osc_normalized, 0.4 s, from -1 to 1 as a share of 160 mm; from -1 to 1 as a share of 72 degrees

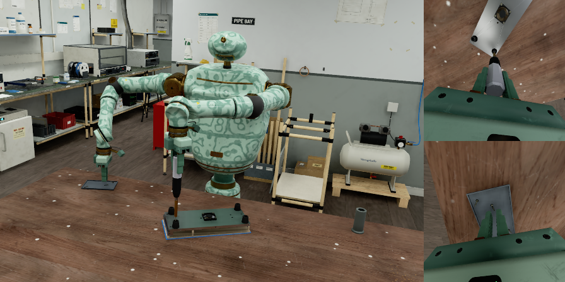R 290 -494 801, 0 0 -100, 95 33 0, 10. L 574 -20 1027, 0 0 -100, 63 78 0, 29. Base. Camera 1757 454 1515, -92 -27 -29, -30 95 5

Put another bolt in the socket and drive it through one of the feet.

[0.000, 0.000, 0.000, 0.000, 0.000, 0.000, 0.81, -0.003, 0.003, -0.018, 0.000, 0.000, 0.000, 0.65, 0.000, 0.000, 0.000]
